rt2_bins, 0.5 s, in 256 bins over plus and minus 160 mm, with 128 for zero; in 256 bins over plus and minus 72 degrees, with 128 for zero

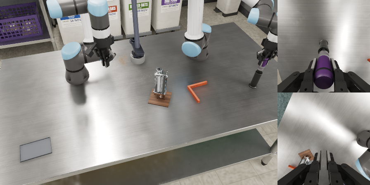R 390 -262 341, -1 0 -100, -82 -57 0, 12. L 445 614 191, 0 0 -100, 1 -100 0, 32. Camera 1279 -348 1043, -67 19 -72, 27 96 -1

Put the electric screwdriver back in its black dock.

0 128 128 128 128 128 128 219 128 128 124 128 128 128 190
